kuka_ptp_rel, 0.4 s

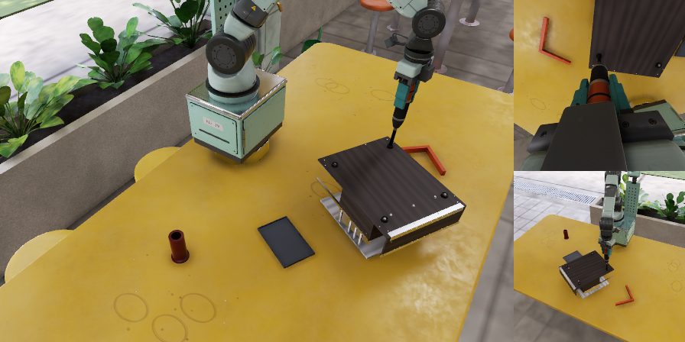R joints -17 28 -1 97 0 55 27, 468 113 303, -1 0 -100, -19 -98 0, 33. Camera 673 -879 911, -42 60 -68, 82 57 0

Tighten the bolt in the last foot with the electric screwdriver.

PTP_REL {A1 0.00, A2 0.13, A3 0.00, A4 0.01, A5 0.00, A6 -0.14, A7 0.01}
GRIP(0.0)
